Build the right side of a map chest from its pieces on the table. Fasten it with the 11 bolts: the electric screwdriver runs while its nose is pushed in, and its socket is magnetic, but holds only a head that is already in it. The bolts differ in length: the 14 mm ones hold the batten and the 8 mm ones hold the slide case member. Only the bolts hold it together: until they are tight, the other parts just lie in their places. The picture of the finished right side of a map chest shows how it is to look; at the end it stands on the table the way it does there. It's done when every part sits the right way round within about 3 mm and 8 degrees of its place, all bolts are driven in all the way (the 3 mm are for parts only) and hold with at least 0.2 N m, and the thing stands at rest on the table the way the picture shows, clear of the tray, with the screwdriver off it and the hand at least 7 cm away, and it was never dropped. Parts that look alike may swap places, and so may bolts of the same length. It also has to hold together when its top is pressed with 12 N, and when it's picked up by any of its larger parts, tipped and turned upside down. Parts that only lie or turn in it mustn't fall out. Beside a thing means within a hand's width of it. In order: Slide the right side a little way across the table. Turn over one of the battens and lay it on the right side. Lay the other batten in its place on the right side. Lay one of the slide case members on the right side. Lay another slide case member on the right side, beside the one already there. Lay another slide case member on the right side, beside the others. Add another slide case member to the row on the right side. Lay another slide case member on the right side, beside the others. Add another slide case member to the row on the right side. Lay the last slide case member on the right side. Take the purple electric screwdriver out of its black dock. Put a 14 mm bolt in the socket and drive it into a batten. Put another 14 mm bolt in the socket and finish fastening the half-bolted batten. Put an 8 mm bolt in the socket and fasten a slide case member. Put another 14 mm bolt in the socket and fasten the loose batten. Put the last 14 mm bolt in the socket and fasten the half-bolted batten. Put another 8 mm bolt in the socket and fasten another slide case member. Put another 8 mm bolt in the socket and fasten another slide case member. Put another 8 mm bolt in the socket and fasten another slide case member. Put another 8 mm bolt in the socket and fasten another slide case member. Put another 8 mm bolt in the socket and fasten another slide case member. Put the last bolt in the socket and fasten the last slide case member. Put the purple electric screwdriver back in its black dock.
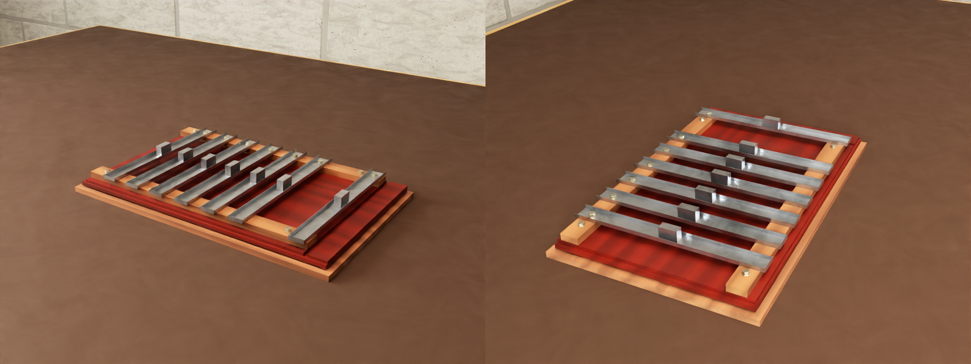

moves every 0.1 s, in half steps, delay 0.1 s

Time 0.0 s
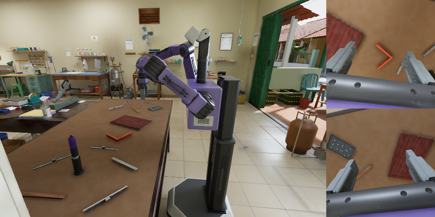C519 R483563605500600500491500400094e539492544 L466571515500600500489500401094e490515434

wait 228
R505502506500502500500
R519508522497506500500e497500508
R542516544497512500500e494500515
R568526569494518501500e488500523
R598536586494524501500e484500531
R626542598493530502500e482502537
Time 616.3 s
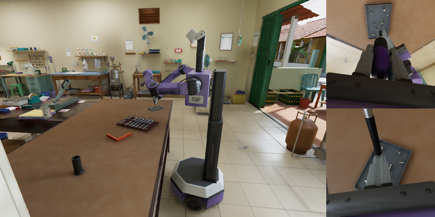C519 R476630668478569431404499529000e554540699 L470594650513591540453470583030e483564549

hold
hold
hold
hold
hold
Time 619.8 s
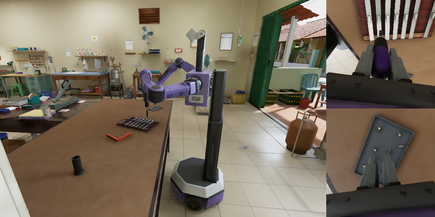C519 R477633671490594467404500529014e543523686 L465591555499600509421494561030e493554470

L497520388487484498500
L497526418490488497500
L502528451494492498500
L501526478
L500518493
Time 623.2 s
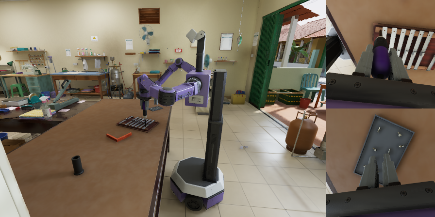C519 R477633671490594468404500529014e543523686 L464599533499600500415499553030e503555460

L502506501
L502506501
hold
hold
hold
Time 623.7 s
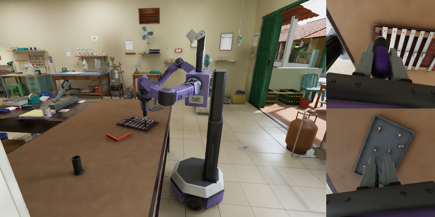C519 R477633671490594468404500529014e543523686 L464601534499600500415499553030e503555460

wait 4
L500502500
L502506501
hold
hold
L500502500
L500506500
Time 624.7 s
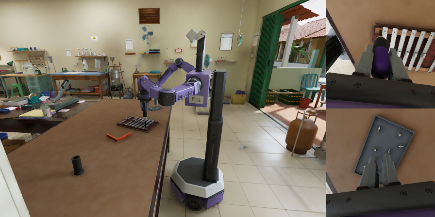C519 R477633671490594468404500529014e543523686 L464602534499600500415499553030e503556460

L500510500
L500512500
L500512500
hold
hold
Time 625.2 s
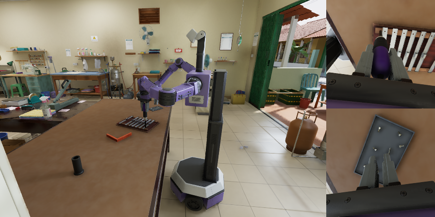C519 R478633671490594468404500529014e543523686 L464603534499600500415499553030e503556460

hold
hold
hold
hold
hold
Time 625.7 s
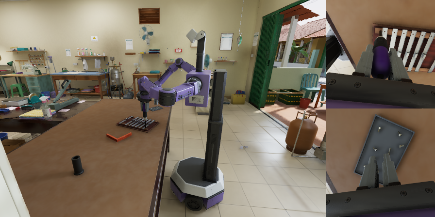C519 R478633671490594468404500529014e543523686 L464603534498600500415499553030e503556460

hold
hold
hold
L500508500
hold
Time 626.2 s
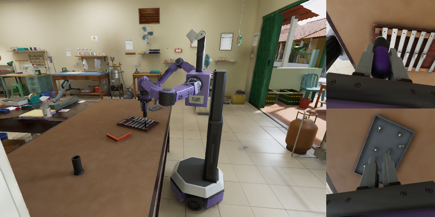C519 R478633671490594468404500529014e543523686 L464603534498600500415498553030e503556460

hold
L500510500
hold
L501510498
hold
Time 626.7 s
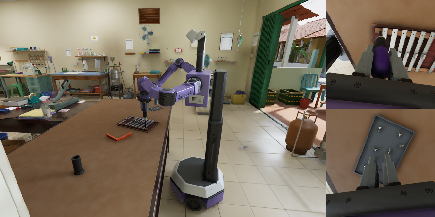C519 R478633671490594468404500529014e543523686 L464603534498600500415499553030e503556460

L501512498
hold
hold
hold
hold
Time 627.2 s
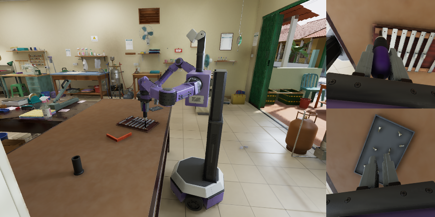C519 R478633671490594468404500529014e543523686 L464603534498600500415498553030e504556460

hold
hold
L500514500
hold
hold
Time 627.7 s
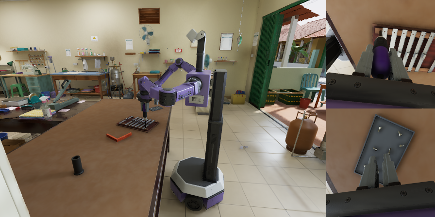C519 R478633671490594468404500529014e543523686 L464603534498600500415498553030e504556460

hold
hold
hold
hold
hold
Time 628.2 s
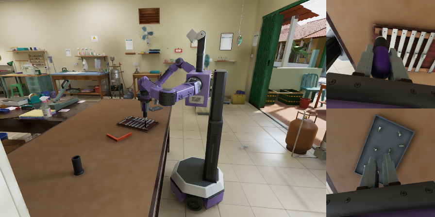C519 R478633671490594468404500529014e543523686 L464603534498600500415498553030e504556460

hold
hold
hold
hold
hold
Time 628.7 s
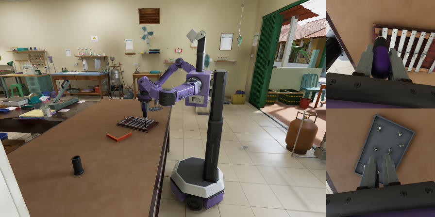C519 R478633671490594468404500529014e543523686 L464603534498600500415498553030e504556460

hold
L500516500
hold
hold
hold
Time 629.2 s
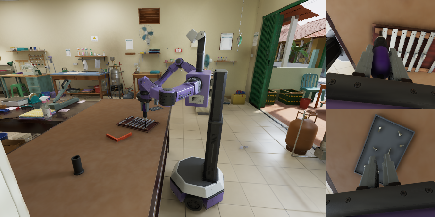C519 R478633671490594468404500529014e543523686 L464603534498600500415498553030e503556460

hold
hold
hold
hold
L498518499
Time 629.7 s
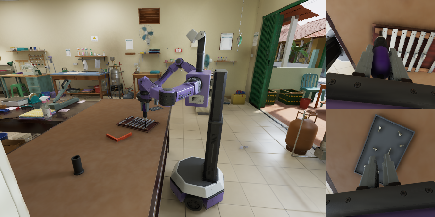C519 R478633671490594468404500529014e543523686 L464603534498600500415498553030e503556460

hold
hold
L500518500
hold
hold
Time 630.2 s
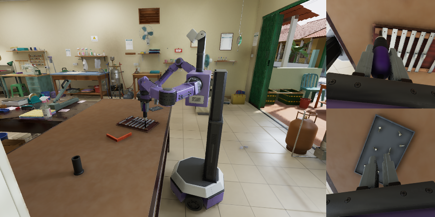C519 R478633671490594468404500529014e543523686 L464603534498600500415498553030e503556460

hold
hold
L500516500
L500502500
L501488498
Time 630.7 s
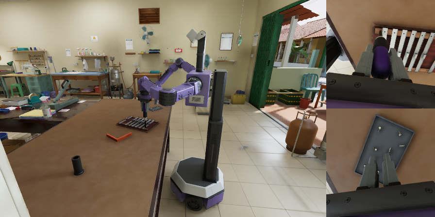C519 R478633671490594468404500529014e543523686 L464603534498600500415498553030e503556460

L501486498
hold
hold
hold
hold
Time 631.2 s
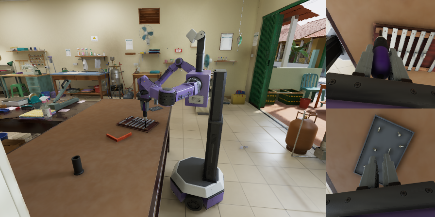C519 R477633671490594468404500529014e543523686 L464601533499600500415499553030e504555460

hold
L500500500
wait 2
L500500500
L500504500
L500508500
L502510501
L502510501
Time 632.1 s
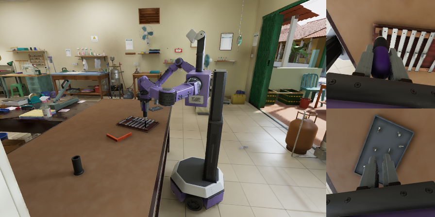C519 R477633671490594468404500529014e543523686 L464602533499600500415499553030e504555460

hold
hold
hold
hold
hold
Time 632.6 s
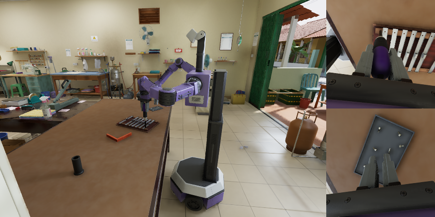C519 R478633671490594468404500529014e543523686 L464603533499600500415499553030e503556460

hold
hold
hold
L501506498
hold
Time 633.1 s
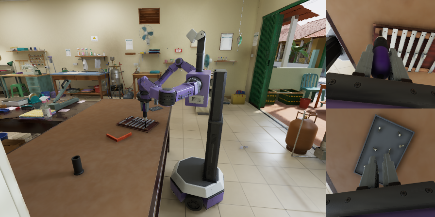C519 R478633671490594468404500529014e543523686 L464603533499600500415499553030e503556460

hold
L500506500
hold
hold
hold
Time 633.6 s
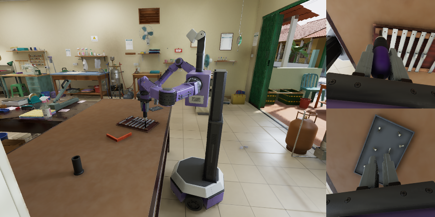C519 R478633671490594468404500529014e543523686 L464603533499600500415499553030e504556460

hold
hold
hold
L502508501
hold
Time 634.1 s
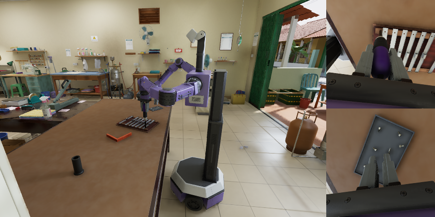C519 R478633671490594468404500529014e543523686 L464603533499600500415499553030e504556460

hold
hold
hold
hold
hold
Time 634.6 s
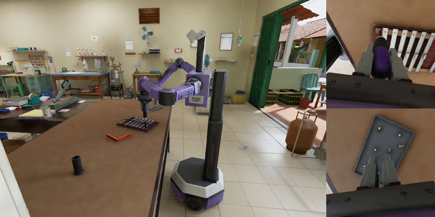C519 R478633671490594468404500529014e543523686 L464603534499600500415499553030e504556460

hold
hold
L500506500
hold
hold
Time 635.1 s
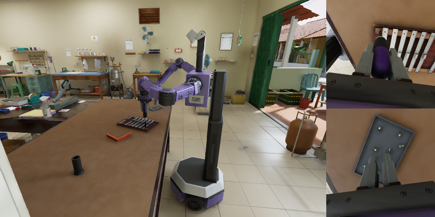C519 R478633671490594468404500529014e543523686 L464603534499600500415499553030e504556460

hold
hold
L500506500
hold
L500508500
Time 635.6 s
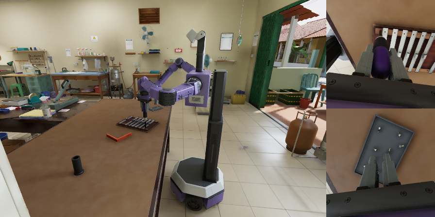C519 R478633671490594468404500529014e543523686 L464603534499600500415499553030e503556460

hold
hold
hold
hold
hold
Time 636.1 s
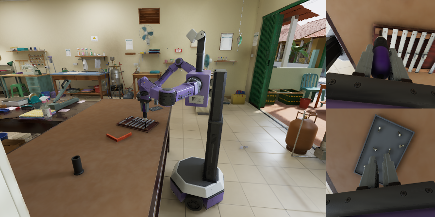C519 R478633671490594468404500529014e543523686 L464604533499600500415499553030e503556460

L500508500
hold
hold
hold
hold
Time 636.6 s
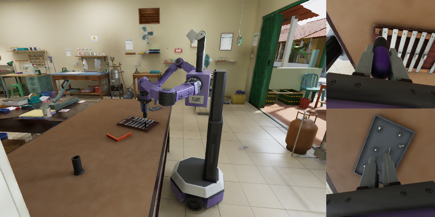C519 R478633671490594468404500529014e543523686 L464604533499600500415499553030e503556460

hold
hold
L501508498
hold
hold
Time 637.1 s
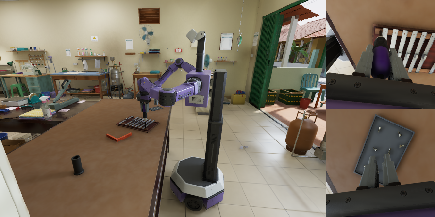C519 R478633671490594468404500529014e543523686 L464604533499600500415499553030e504556460

L500506500
hold
hold
hold
L500508500
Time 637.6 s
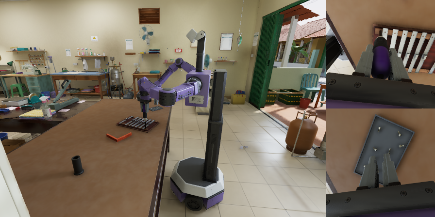C519 R478633671490594468404500529014e543523686 L464604533499600500415499552030e504556460

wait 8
L500504500
L500500500
L500494500
L500494500500494500500
L500496500500492500500
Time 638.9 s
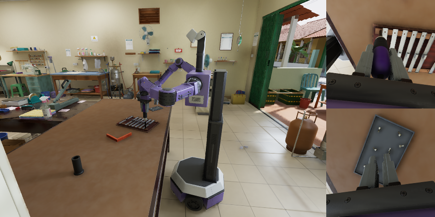C519 R478633671490594468404500529014e543523686 L464604533499600500415499553030e504556460

L502494501500492500500
L502492501
L502490501500500500500
L500490500500504500500
L500492500
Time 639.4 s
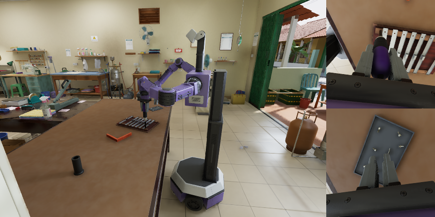C519 R477633671490594468404500529014e543523686 L464603534499600500413499549030e503555460

hold
hold
hold
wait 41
R500500500502492501500 L500488500
R500500497504480501500 L502476501
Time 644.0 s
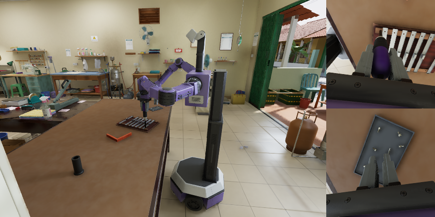C519 R477633671490594468404500529014e543523686 L464602533499600500414499551030e503555460

R498500496508458499500 L502460501
R498500496513436500500 L500448500e495494504
R497500498516418499500 L498448499
R495502496519406502500 L498458499
R492502497519402504500 L500474500
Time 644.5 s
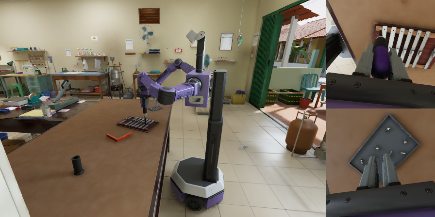C519 R477633671502596473400499490014e540525684 L464594533499600500414499551030e503554461

R492502497520400507500
R490502497517400510500
R488502499516400512500e486502495 L502498501
R488504496515400514500 Le500500500
R488504496511400516500
